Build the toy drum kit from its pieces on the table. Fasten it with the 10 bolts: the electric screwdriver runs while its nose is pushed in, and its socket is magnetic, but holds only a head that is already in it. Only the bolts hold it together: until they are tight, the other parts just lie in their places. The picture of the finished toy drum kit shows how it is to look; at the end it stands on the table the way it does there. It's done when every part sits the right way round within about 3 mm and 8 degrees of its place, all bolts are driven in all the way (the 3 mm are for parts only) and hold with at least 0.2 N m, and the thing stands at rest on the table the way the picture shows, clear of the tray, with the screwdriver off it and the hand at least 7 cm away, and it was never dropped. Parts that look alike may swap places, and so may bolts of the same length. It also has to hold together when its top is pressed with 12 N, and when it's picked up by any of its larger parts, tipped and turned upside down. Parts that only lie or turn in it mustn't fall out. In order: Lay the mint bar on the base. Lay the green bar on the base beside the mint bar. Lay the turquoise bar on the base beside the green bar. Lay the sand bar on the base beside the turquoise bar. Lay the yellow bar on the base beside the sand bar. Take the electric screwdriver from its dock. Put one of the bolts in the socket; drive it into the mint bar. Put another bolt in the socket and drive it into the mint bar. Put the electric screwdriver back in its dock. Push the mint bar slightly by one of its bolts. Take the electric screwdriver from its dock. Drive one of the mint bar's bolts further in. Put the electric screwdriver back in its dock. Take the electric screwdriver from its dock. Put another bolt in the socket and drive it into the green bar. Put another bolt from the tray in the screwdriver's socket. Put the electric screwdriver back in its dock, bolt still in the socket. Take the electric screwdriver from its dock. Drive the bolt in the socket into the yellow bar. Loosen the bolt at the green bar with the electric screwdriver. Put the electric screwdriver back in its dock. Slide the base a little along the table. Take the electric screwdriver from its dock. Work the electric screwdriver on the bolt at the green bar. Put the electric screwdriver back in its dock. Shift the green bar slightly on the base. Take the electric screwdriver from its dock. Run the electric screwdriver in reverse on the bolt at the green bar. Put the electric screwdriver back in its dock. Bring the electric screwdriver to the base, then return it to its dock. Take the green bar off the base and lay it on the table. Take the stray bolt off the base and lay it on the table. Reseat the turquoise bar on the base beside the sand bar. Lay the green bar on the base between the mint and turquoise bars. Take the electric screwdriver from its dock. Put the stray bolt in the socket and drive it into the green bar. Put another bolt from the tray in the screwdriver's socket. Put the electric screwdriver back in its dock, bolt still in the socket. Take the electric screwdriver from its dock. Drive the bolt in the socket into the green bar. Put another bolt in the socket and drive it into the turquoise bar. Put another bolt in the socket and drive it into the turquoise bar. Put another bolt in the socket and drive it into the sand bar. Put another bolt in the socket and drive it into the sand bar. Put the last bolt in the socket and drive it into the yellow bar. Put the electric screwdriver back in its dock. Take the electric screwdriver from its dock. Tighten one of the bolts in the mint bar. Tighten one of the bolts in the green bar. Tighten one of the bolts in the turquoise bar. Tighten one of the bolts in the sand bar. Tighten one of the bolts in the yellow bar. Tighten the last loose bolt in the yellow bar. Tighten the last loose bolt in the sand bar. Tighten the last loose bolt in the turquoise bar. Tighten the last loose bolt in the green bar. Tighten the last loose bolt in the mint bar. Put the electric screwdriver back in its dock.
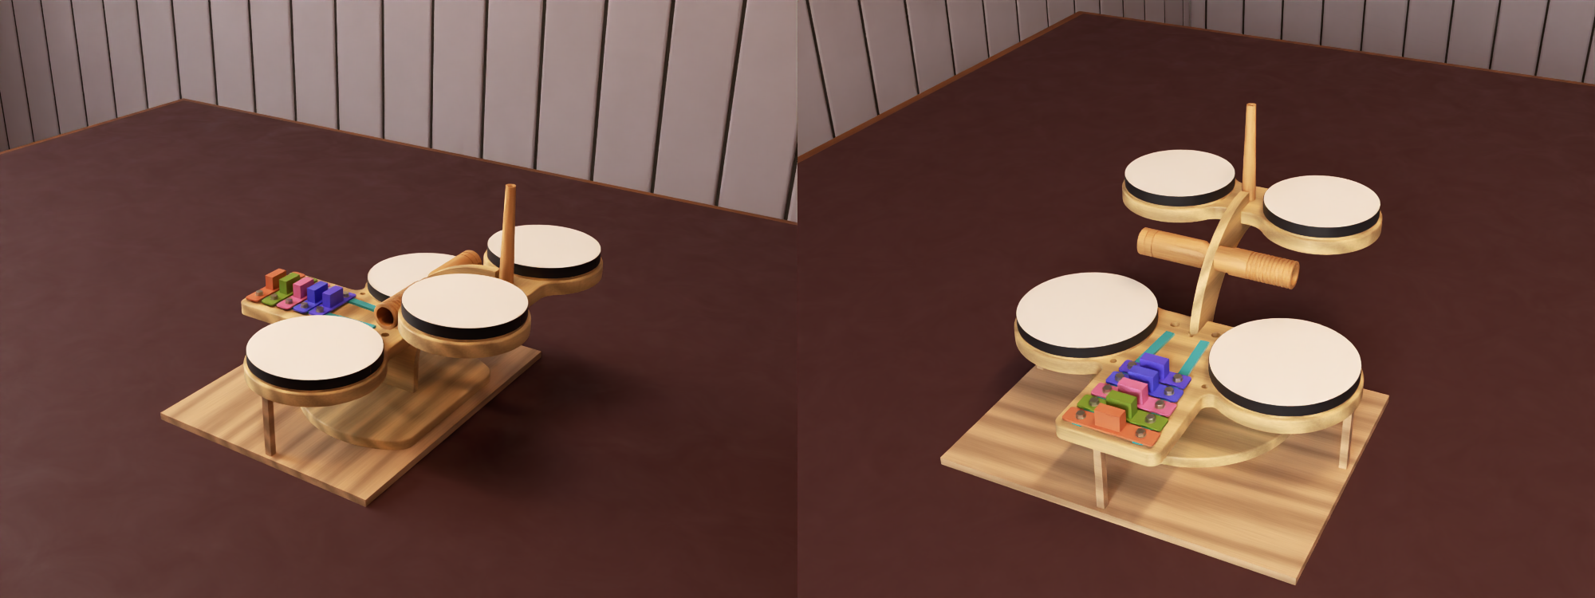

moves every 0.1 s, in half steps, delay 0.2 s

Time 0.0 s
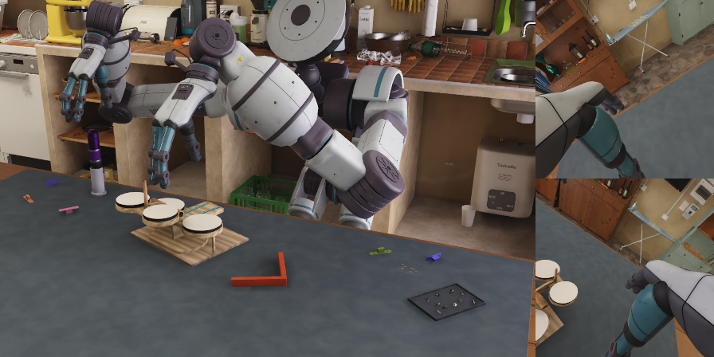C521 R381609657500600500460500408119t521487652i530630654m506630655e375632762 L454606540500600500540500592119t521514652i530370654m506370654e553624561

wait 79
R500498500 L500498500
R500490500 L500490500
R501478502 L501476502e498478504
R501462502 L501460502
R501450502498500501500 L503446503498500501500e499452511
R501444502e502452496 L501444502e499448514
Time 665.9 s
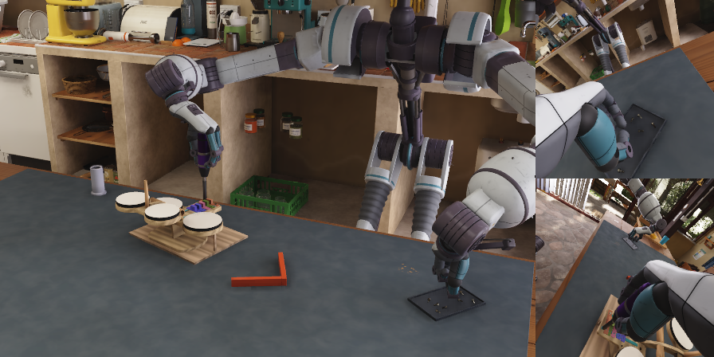C521 R454647662501600497578497438025t522536653i533580654m510581654e446620783 L602688558504600503496503400000t524455633i527428636m509446593e672602598

hold
Rt502526492
hold
hold
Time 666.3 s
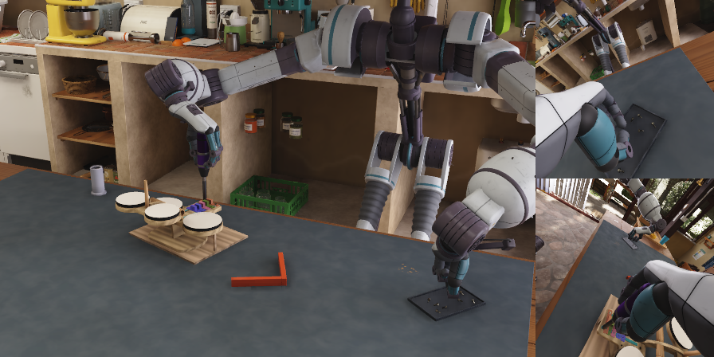C521 R454647662502600497578497437025t522536653i533580654m510581654e448624782 L602689558504600503496503400000t524455633i527428636m509446593e672602598

hold
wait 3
R502498499
R502494499500502500500
R500486500500510500500
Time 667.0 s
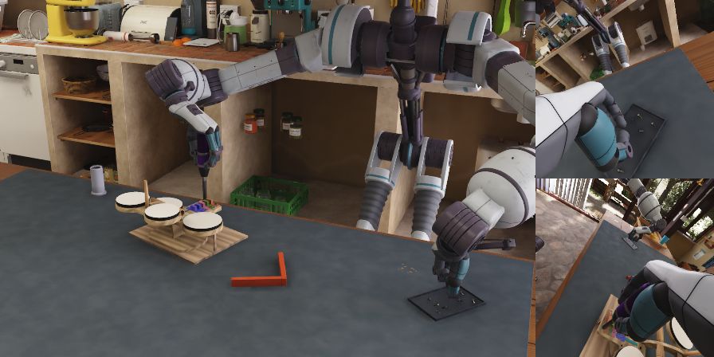C521 R454647662502600497578497437025t522536653i533580654m510581654e448624782 L602689558504600503496503400000t524455633i527428636m509446593e672602598

R499476503499524498500
R499472503499542498500m499485494
R501478502497556499500t502526492
R500484500497564499500
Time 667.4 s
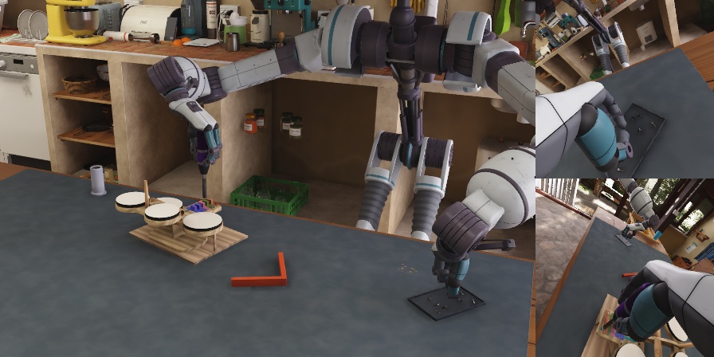C521 R454644662502600497566497425025t522535653i533580654m510581654e448621787 L602689558504600503496503400000t524455633i527428636m509446593e672602598

R502488499497568499500t502525492
R503492498498570501500
R503494498498570501500
R503494498498572501500
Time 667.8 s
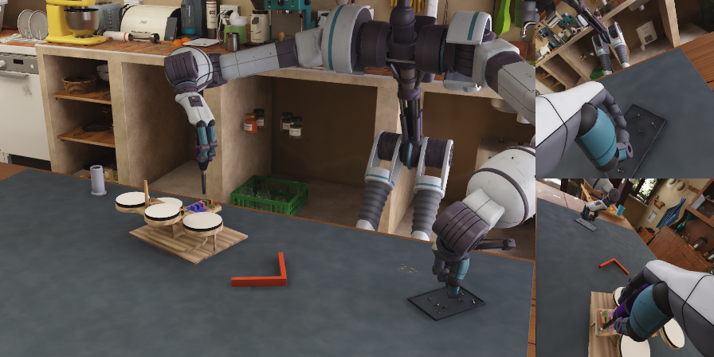C521 R454642662500600497524497403025t522535653i533580654m510581654e448610799 L602689558504600503496503400000t524455633i527428636m509446593e672602598

R503496498498574501500
R501496497498572501500
R501496497498570501500
R501498497499568503500
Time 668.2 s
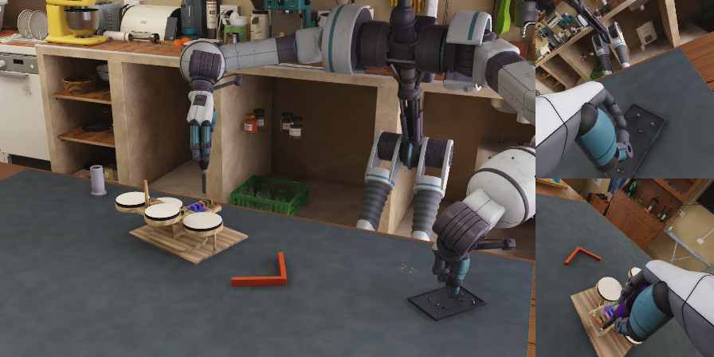C521 R455642662499600497473496404025t522535653i533580654m510581654e447605802 L602689558504600503496503400000t524455633i527428636m509446593e672602598

R501498497499568503500
R501496497501570502500
R502496496501570502500
R502498496501566502500
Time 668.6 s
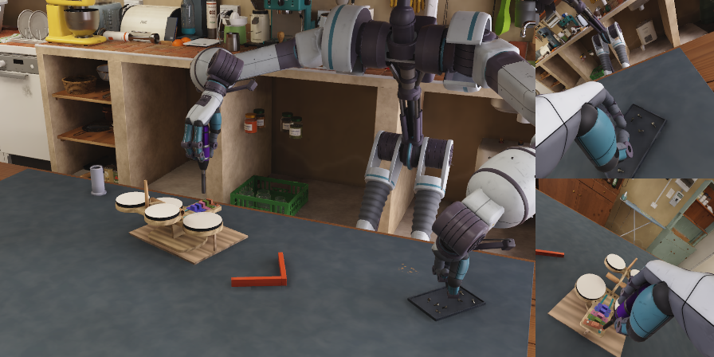C521 R454642662498600497430496428025t522535653i533580654m510581654e448619791 L602689558504600503496503400000t524455633i527428636m509446593e672602598

R502498496502562503500
R501498497504548502500t501526492e499526426
R502498496503530501500e492496453
R500496500503516501500
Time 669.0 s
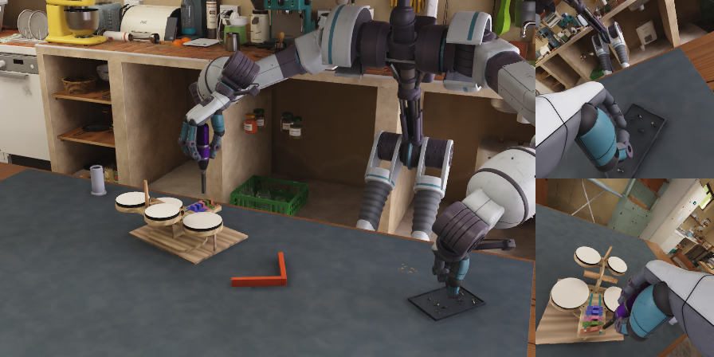C521 R455642661496600498407496464025t522535653i533580654m510581654e449630774 L602689558504600503496503400000t524455633i527428636m509446593e672602598

hold
Rt501525492
hold
Rm499486494
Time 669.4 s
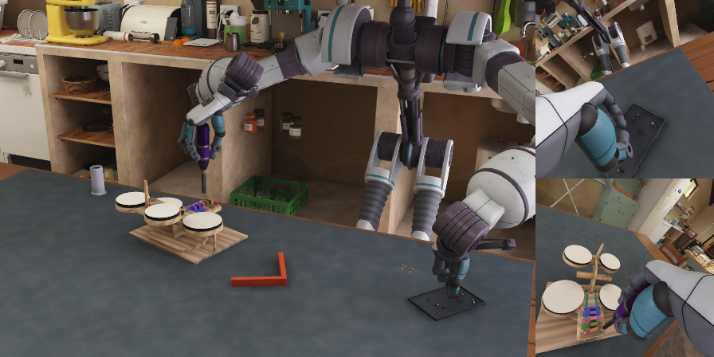C521 R454642661496600499405496470025t522535653i533580654m510581654e448629771 L602689558504600503496503400000t524455633i527428636m509446593e672602598

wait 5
Rt501526492
hold
hold
hold
Rt501525492
hold
hold
R500500500e498492504
R502504499e494486506
R503508498e493484507
R504514500e494486509
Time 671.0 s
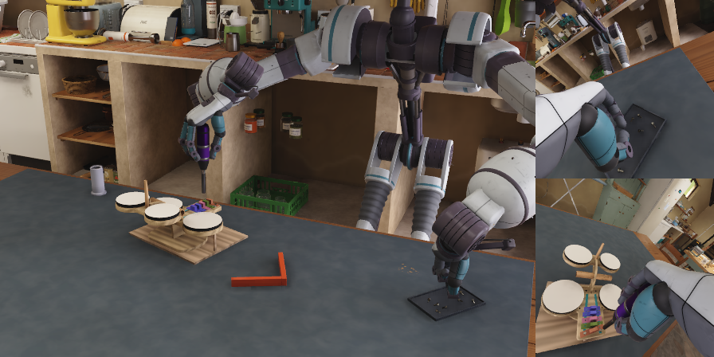C521 R454642661496600500405496470025t522535653i533580654m509581654e448628772 L602689558504600503496503400000t524455633i527428636m509446593e672602598

R503512501
R501510502
R503508501e499496506
R503506501
